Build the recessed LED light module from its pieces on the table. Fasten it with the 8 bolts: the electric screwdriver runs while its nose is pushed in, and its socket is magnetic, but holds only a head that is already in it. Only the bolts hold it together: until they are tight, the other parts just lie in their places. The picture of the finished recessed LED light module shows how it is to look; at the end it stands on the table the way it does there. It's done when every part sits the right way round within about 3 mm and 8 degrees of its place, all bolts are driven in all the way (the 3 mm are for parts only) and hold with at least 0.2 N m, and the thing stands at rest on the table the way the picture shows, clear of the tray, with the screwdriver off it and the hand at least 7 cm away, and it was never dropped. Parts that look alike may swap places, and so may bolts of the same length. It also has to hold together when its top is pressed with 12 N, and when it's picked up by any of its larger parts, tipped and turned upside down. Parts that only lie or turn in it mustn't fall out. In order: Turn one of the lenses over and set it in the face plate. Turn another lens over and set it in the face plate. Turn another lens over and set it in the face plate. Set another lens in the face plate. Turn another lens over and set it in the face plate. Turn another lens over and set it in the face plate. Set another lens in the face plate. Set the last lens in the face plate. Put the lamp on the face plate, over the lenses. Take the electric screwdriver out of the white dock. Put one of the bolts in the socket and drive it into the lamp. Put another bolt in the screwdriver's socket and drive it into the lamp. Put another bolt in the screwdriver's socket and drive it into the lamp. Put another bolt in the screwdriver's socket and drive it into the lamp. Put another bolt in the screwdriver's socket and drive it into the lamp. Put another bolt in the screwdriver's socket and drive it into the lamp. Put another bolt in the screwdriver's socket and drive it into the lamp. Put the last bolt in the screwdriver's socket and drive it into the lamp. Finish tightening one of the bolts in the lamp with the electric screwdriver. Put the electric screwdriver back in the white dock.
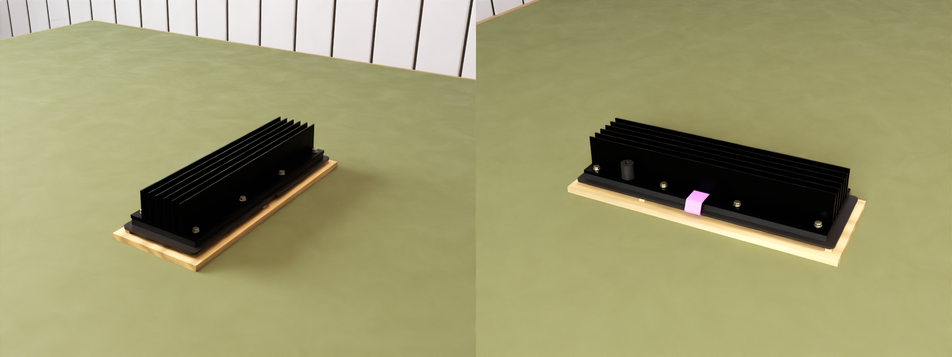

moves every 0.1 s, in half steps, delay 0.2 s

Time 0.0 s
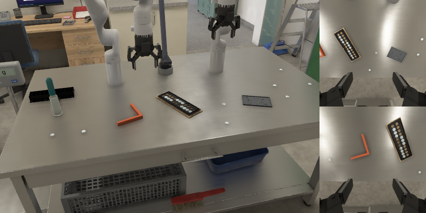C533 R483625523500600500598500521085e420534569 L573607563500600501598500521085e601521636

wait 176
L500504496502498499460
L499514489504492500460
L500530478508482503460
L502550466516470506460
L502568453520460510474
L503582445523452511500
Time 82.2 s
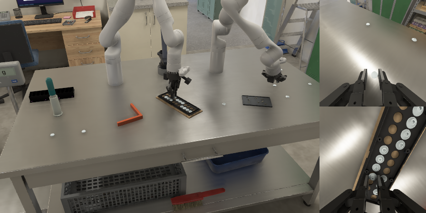C533 R516687568499600501450501413017e481540588 L664685602541571558581501442026e584567571

R500500500500500500515
R500500500500500500503
hold
hold
hold
hold
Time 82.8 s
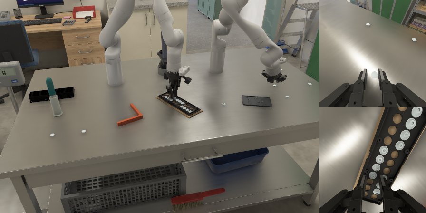C533 R516686568500600502450501413022e481540588 L664685602541571558581501442026e584567571

hold
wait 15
R496504497498502501491
R495498498
R495492498499504503500
R494494501499512503500
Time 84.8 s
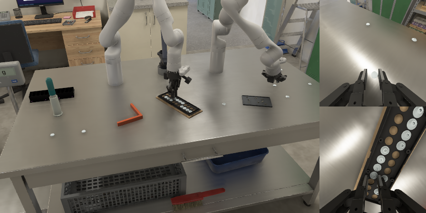C533 R516686568500600501450501413018e480539588 L664685602541571558581501442026e584567571

R496496506498520501500
R491500509498522501500
R494500505499522498500
R495500504499516498500
R495502503500510500500
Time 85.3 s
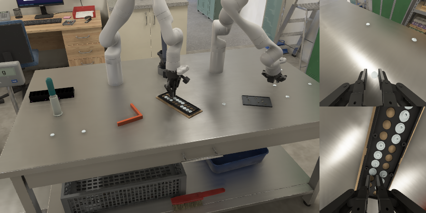C533 R514686569499600500440500420012e481538591 L664685602541571558581501442026e584567571

R499502503
R500504500
R500508500
R500510500
R500510500
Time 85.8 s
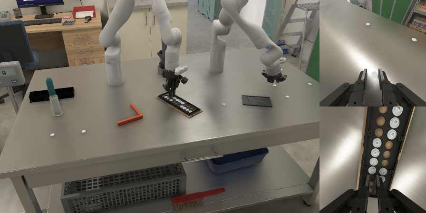C533 R513686570500600500433500425012e481538592 L664685602541571558581501442026e584567571

R500508500
R499506498
hold
R498504496
R498502496
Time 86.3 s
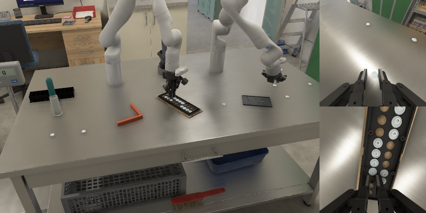C533 R514688570500600500433500425012e482539591 L664685602541571558581501442026e584567571

R498494496
R498486496500498500510
R503482496500490500500
R509484496500482500500
R508486494500476500500
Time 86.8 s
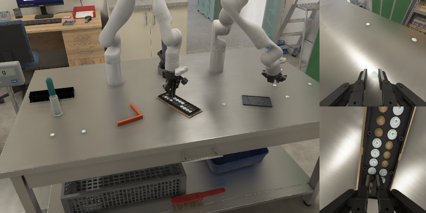C533 R513686569500600500434500425015e480538591 L664685602541571558581501442026e584567571

R506490495501476502500
R506494495500482500500
R505498496500490500500
hold
hold
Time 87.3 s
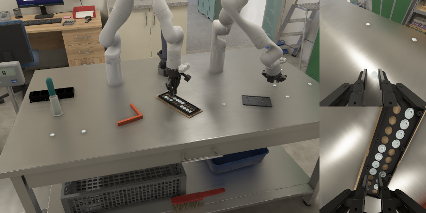C533 R515683568499600500448500414022e479537590 L664685602541571558581501442026e584567571

hold
hold
Re488502479
hold
hold
R501498502502498499500
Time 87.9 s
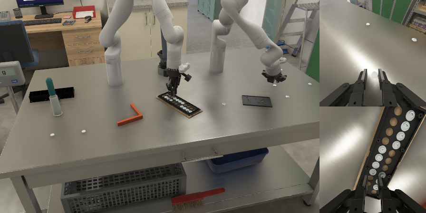C533 R516683568499600500450500414022e477538587 L664685602541571558581501442026e584567571

hold
R499500498500500500500
R500500500
hold
hold
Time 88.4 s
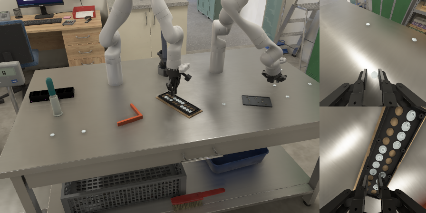C533 R516683568500600501450501413022e477538587 L664685602541571558581501442026e584567571

hold
R498502501500500500490
R497504504
R495508509
R493510514
R492512515
R494508510
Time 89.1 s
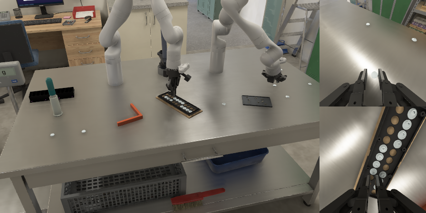C533 R515684569499600501450500413012e477538587 L664685602541571558581501442026e584567571

R496508506
R499506503
R501508502
R500508500
R500510500
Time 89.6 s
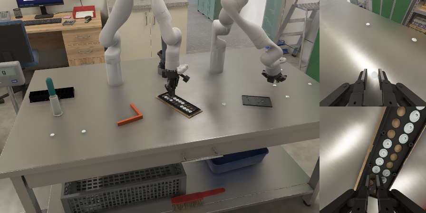C533 R514686571499600501450500413012e478538588 L664685602541571558581501442026e584567571

R500508500
R500506500
R502504499
hold
hold
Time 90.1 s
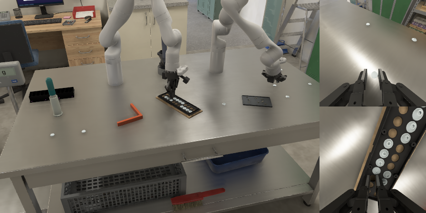C533 R514688571499600501450500413012e479539587 L664685602541571558581501442026e584567571

R501500497
R502494499
R504486494500500500510
R506478488
R508476485
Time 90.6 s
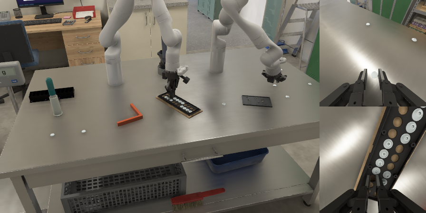C533 R514687571499600501450500413012e479539587 L664685602541571558581501442026e584567571

R507484488
R506492490
R500498496
hold
hold
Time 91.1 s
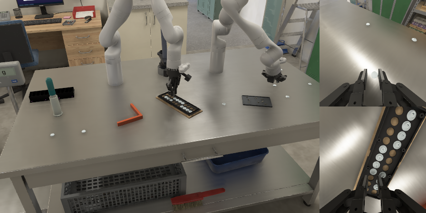C533 R516683568499600501450500413022e477538587 L664685602541571558581501442026e584567571

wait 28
L503506501
L505514502
L508522503502500499500
L507526501
L504524500
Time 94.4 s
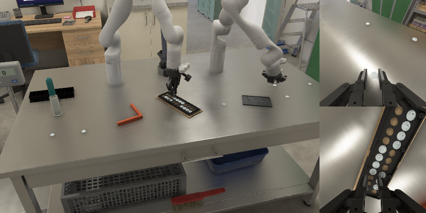C533 R516683568499600501450500413022e477538587 L665686602541570558581501442026e585569569

L503518501
L500510500499502498500
L500504500499502498495
hold
hold
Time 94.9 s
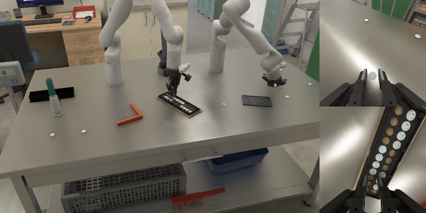C533 R516683568499600501450500413022e477538587 L666691602542570558581500441026e585573567

hold
L500502500498500501497
L500502500498500501497
L500502500500500500495
hold
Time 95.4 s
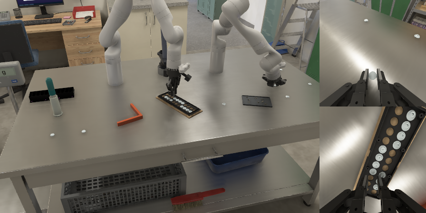C533 R516683568499600501450500413022e477538587 L665691602542570558581500441018e585572567

hold
hold
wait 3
Le467528487
hold
L500502500500500500500
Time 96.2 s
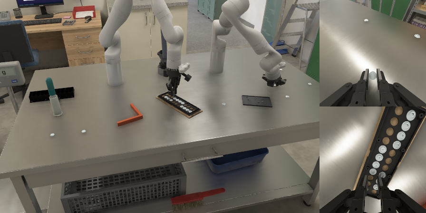C533 R516683568499600501450500413022e477538587 L665691602542570558581500441018e585572567

hold
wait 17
L500498500
L500486500
L488474494496502502500
L462466480490506507500
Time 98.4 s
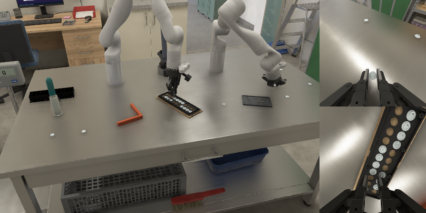C533 R516683568499600501450500413022e477538587 L665691602542570558581500441018e580576566

L434466467485512511500
L416470458481514516500
L410476454478516519500
L404482448479516521500
L401488445480516523500
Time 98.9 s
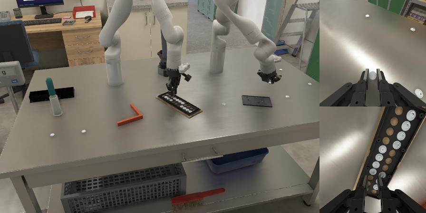C533 R516683568499600501450500413022e477538587 L651682595540580545576500435018e573555581

L396490445480516523500
L396488450478516524500
L395484448480518523500
L397484447481518525500
L399488446482518526500
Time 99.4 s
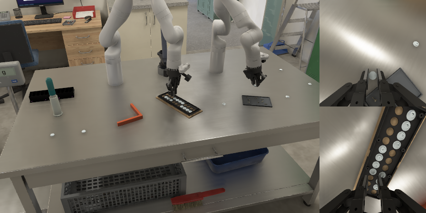C533 R516683568499600501450500413022e477538587 L625679581528593523565500424018e570540598

R500496500 L401490450482516526500
R500486500 L403488453483516526500
R495474494504504498500 L401486454484516527500
R483462484514514491500 L402486452485516529500
R473460471524522484500 L406488452485516529500
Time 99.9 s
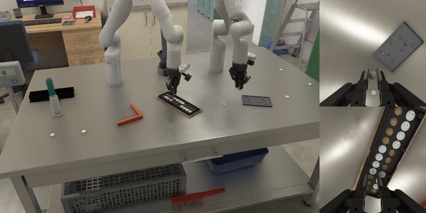C533 R516682568499600501450500413022e476537588 L601676569511599507553500415018e573533607

R465464464530526479500 L415488456486516527500
R464474462531530476500 L424490461488514526500
R464476457529532473500 L425488463490514525500
R462480458530530470500e387518425 L420488463491514524500e534504488
R461482454529532468504 L415486461490514525500
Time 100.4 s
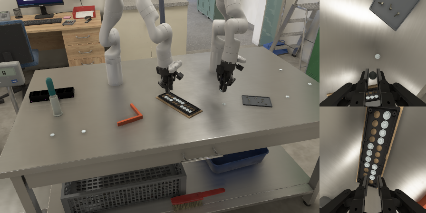C533 R508673560517597520435526429022e451534573 L575672557486599494539500408018e581531609

R459482455528532467500 L412488455491514527500
R456478454527534463500 L408488451491514528500
R450478451527536458500 L403488451492516530500
R448478447523538456500 L399488451493516532500
R448478447521538455500 L396488450493516532500
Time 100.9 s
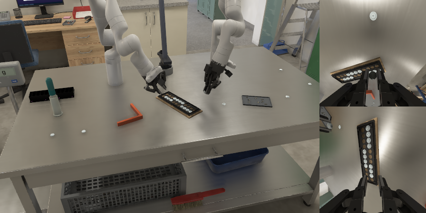C533 R498668550547583531430556455026e427539561 L554669547466593490527500404018e586533605

R449480449519538451500 L395490451496516533500
R452482445514538451500 L396488450496516533500
R455482444512538450500 L398486449496516533500
R465480441507538450500 L400488448498516532500
R476484445506536453500 L403492451499516531500
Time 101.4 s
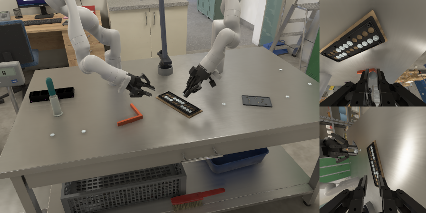C533 R484662535586548518453588490026e382561554 L523665534438579494510500401018e591546588

R504490456503528463500 L410490454499516531500
R527498469501520473500 L421488460499512527500
R533502485 L446492470500508518500
R524504495 L470496483501504511500
R515500499501502497500 L491500491501502506500
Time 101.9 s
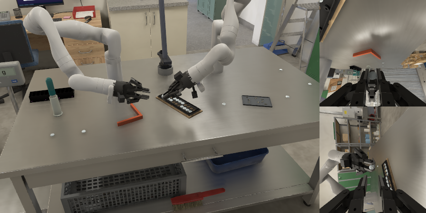C533 R483660524598520498480598500026e363582553 L502661523422562502497500400018e591560575

L500504496
R500500500500502500500
hold
R500500500
L500500500
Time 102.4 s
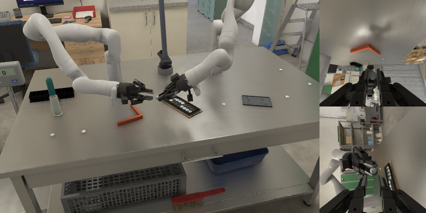C533 R486660523598517496483599501026e363586551 L498661521419558505495500400018e591565571

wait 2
R504502498
R510504498
R517504499
R523504498
R523504498
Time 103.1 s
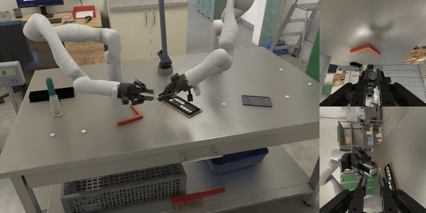C533 R487661523598517495483599501026e363586551 L498661521419558505495500400018e591565571

R519504498
R511502499
R507500501
hold
hold
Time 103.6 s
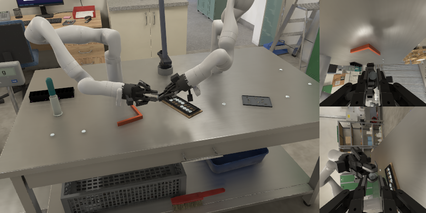C533 R492661523598517495483599501026e365589548 L498661521419558505495500400018e591565571

hold
R499502498500500500495
hold
hold
R501498502500500500505
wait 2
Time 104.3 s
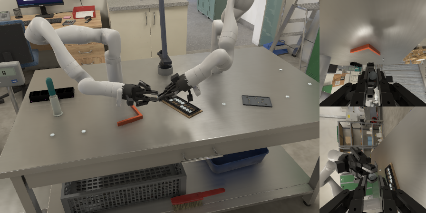C533 R492662523598517495483599501026e365589548 L498661521419558505495500400018e591565571

hold
R499500498500500500497
hold
hold
hold
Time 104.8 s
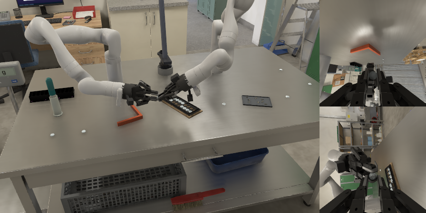C533 R492661523598517495483599501021e365589548 L498661521419558505495500400018e591565571

R501500502500500500495
hold
hold
hold
hold
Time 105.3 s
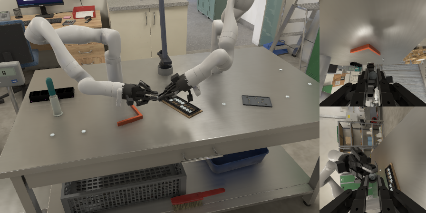C533 R492661523598517495483599501017e365589548 L498661521419558505495500400018e591565571

R500500500
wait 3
L500500500500500500515
L500500500500500500508
hold
hold
L500500500
hold
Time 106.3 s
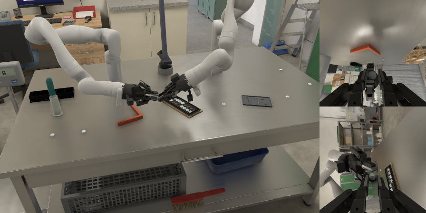C533 R492661523598517495483599501017e365589548 L498661521419558505495500400026e591565571

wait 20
R498500501
R489498501 L509502500
R481494502499498503500 L522504500
R492478506500490513500 L548508508498496496500
R511460515501480526500e601358507 L567510519499494494500
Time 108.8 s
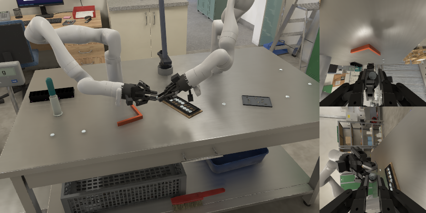C533 R491661523598517495483599501017e365589548 L499661521419558505495500400026e591565571

R535464519499472536500 L580510533499490489500
R549482519495468540500 L582510543501486484500
R559498521494464543500 L586506550501484479500
R561504522489464547500 L590506555502484477500
R561510522486464549500 L593506556502484477500
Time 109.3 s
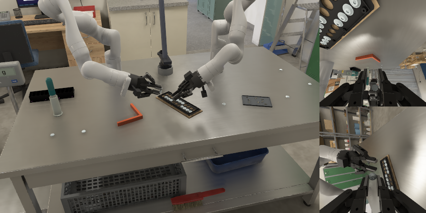C533 R498655527587546517455589492017e396556550 L520664530426567496505500400026e600553582

R564514523483464548500 L589508557502482477500
R565518520480462547500 L592510558504480476500
R565520520478462546500 L591508561506482475500
R563522516472462544500 L591508561506482475500
R564522518469462541500 L589508562508482474500
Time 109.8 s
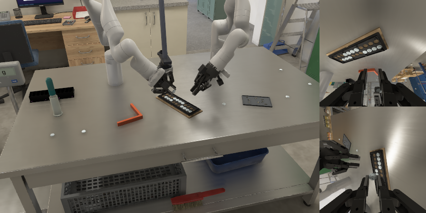C533 R514659532552579531431561461017e435545555 L544666545442581487522500402026e601537599

R565524520466462540500 L587508563509480476500
R564530523464464537500 L586508565509482476500
R562542524464464535500 L585508568510482475500
R559558523464466531500 L586506563510482475500
R551570518469470524500 L585506562511482477500
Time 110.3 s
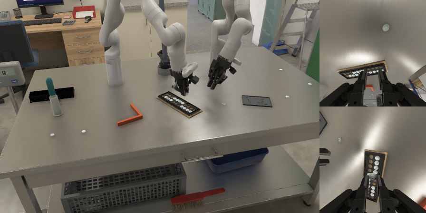C533 R531666537513598516436521426017e468545566 L567668562463592485538500408026e597528615

R532578511478480515500 L586506563511482477500
R516570501487490506500 L588508564514480478500
R506550499 L590510563514480478500
R502528499 L593510560516482477500
R500512500500500500500 L594508557516482477500
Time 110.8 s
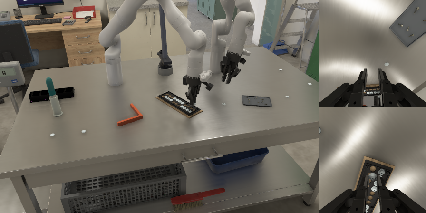C533 R539681539499600501447500415017e485552572 L588670577481598489553500415026e593524624

L594508557517480479500
L592510558517480479500
L589510562517482481500
L589508566519482480500
L590506568519480480500
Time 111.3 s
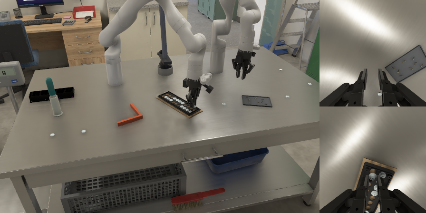C533 R539684539500600501447500415017e487554571 L612672592500600500567500426026e591523626

L588508569520480482500
L588512569520480482500
L590512563521482483500
L591512561521482483500
L589510562521480483500e524538429
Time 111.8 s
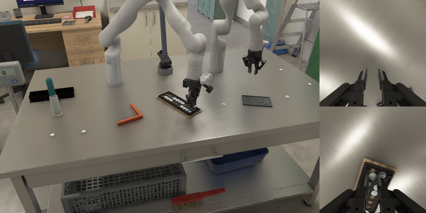C533 R539684539499600501447500415017e487554571 L635674610513598517579500439026e592526618

L588510564524480484500
L592508563523482487500
L594506564523482487500
L591506565523482487500
L589506566523480489500
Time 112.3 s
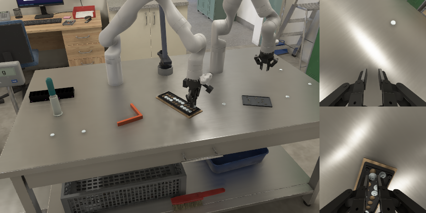C533 R539684539499600501447500415017e487554571 L658677627519591538588501453026e599536601

L590504568523480489500
L589504566523482489500
L586510563523482491500e573578452
L579516560523482493500
L569522556522484494500
